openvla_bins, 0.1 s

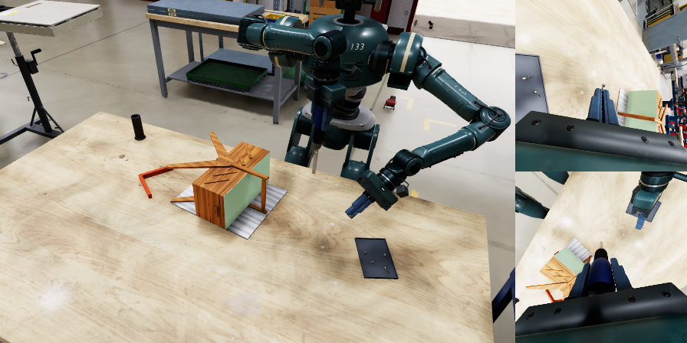R 170 -134 975, 0 79 62, 50 53 -68, 35. L 265 117 1016, -73 68 9, -69 -72 -9, 2. Base. Camera 860, 1 -79 -61

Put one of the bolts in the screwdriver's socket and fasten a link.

128 128 128 128 128 128 3 125 124 130 120 134 138 0 128 128 128
